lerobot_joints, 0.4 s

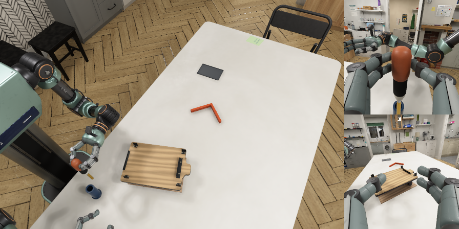R joints 30 10 77 94 -82 18, 608 -77 255, 19 98 -3, 98 -19 -1, 55, tips 0 -37 145, 12 36 147, -12 36 146. L joints -2 9 126 92 -77 35, 406 33 288, 16 -99 -2, -99 -16 0, 27, tips 0 22 145, 12 -22 146, -12 -23 146. Torso joints 671. Base. Camera 914 -39 1088, -32 45 -83, 86 51 -5
{"right_j1.pos": 29.6, "right_j2.pos": 9.5, "right_j3.pos": 77.3, "right_j4.pos": 94.5, "right_j5.pos": -82.1, "right_j6.pos": 18.1, "right_grip.pos": 44, "right_thumb_x.pos": 0.0, "right_thumb_y.pos": -36.5, "right_thumb_z.pos": 145.3, "right_index_x.pos": 11.5, "right_index_y.pos": 36.0, "right_index_z.pos": 147.0, "right_middle_x.pos": -11.5, "right_middle_y.pos": 35.5, "right_middle_z.pos": 146.4, "left_j1.pos": -2.3, "left_j2.pos": 9.4, "left_j3.pos": 126.4, "left_j4.pos": 91.6, "left_j5.pos": -77.2, "left_j6.pos": 34.9, "left_grip.pos": 22, "left_thumb_x.pos": 0.0, "left_thumb_y.pos": 21.8, "left_thumb_z.pos": 144.8, "left_index_x.pos": 11.5, "left_index_y.pos": -22.5, "left_index_z.pos": 146.1, "left_middle_x.pos": -11.5, "left_middle_y.pos": -22.5, "left_middle_z.pos": 145.9, "t1.pos": 671.2, "forward.pos": 0.0, "left.pos": 0.0, "turn_left.pos": 0.0}

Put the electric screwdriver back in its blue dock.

{"right_j1.pos": 29.6, "right_j2.pos": 9.5, "right_j3.pos": 77.3, "right_j4.pos": 94.5, "right_j5.pos": -82.1, "right_j6.pos": 18.1, "right_grip.pos": 44, "right_thumb_x.pos": 0.0, "right_thumb_y.pos": -36.8, "right_thumb_z.pos": 145.4, "right_index_x.pos": 11.5, "right_index_y.pos": 36.4, "right_index_z.pos": 147.0, "right_middle_x.pos": -11.5, "right_middle_y.pos": 35.9, "right_middle_z.pos": 146.4, "left_j1.pos": -2.8, "left_j2.pos": -2.1, "left_j3.pos": 123.8, "left_j4.pos": 83.3, "left_j5.pos": -83.3, "left_j6.pos": 31.1, "left_grip.pos": 10, "left_thumb_x.pos": 0.0, "left_thumb_y.pos": -9.3, "left_thumb_z.pos": 129.8, "left_index_x.pos": 11.5, "left_index_y.pos": 5.4, "left_index_z.pos": 134.2, "left_middle_x.pos": -11.5, "left_middle_y.pos": 5.2, "left_middle_z.pos": 134.0, "t1.pos": 671.2, "forward.pos": 0.1, "left.pos": 0.2, "turn_left.pos": 0.0}
